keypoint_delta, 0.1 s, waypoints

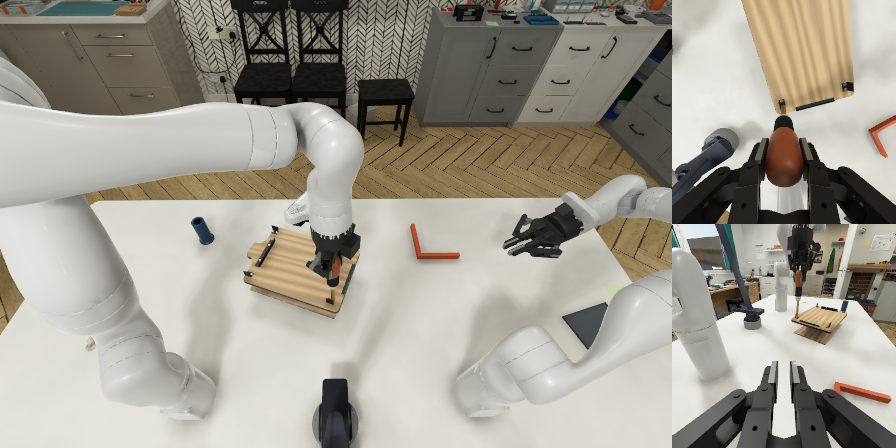R 442 613 432, -92 23 -32, -33 0 94, 13. L -7 550 342, 2 100 0, 57 -1 82, 34. Camera 1581, 0 77 63, 100 0 0

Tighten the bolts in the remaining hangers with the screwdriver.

R500500501500500499500500499 L490501504481500471519499527
